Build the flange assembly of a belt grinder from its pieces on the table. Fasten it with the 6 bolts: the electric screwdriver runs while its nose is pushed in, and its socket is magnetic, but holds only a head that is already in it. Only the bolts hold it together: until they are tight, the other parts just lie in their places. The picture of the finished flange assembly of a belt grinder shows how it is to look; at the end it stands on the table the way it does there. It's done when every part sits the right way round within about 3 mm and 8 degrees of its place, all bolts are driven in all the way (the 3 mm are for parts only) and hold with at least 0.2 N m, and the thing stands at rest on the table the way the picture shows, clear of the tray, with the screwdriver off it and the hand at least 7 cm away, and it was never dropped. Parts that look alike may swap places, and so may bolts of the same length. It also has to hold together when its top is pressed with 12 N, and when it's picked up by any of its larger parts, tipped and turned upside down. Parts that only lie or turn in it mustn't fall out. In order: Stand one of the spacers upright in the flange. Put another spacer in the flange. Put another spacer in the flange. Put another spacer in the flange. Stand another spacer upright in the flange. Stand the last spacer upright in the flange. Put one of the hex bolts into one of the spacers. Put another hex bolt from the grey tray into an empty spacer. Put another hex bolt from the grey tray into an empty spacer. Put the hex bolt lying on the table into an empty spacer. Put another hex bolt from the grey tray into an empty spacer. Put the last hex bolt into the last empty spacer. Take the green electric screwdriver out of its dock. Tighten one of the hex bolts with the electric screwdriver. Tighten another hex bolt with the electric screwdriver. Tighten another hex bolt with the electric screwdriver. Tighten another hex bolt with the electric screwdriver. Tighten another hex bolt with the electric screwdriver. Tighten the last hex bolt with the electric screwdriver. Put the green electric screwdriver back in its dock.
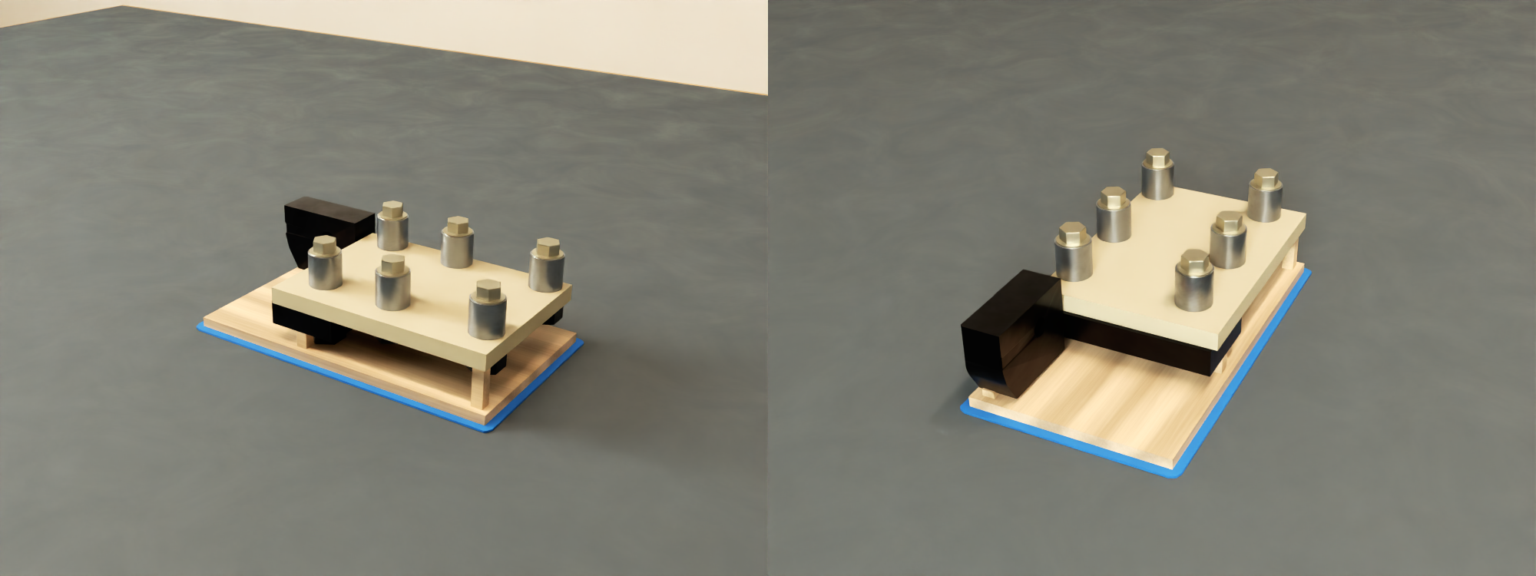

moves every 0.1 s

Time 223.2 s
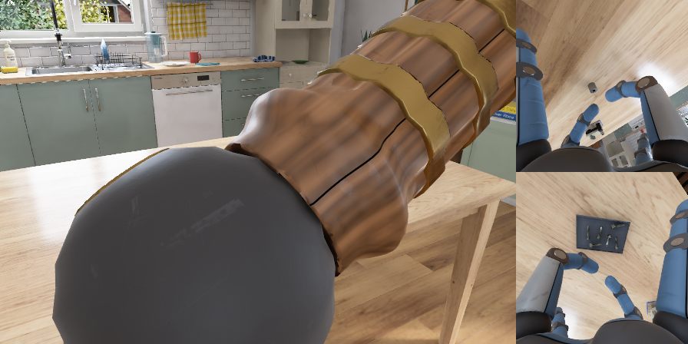C522 R600601544500600500408500462024t500478663i644500659m500522663r356500660e690476539 L473622415478585548410501457023t500521663i642500661m500478663r360500663e496527281

L499494502472491487500i503500497r497500497e454484558
L499494502473491486500i503500497r494500495
L500495503475491486500i503500497
L500496504479493488500
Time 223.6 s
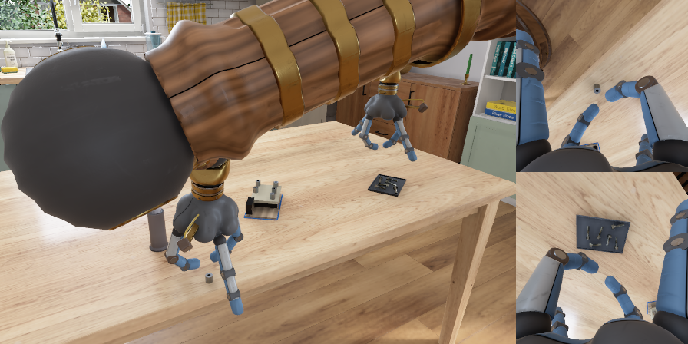C522 R600601544500600500408500462024t500478663i644500659m500522663r356500660e690476539 L473621414493599511416500445024t500522663i639500663m500478663r356500660e478519304

L500497503485495491500i503500497
L500498501491497494500i503500497
hold
L500499499
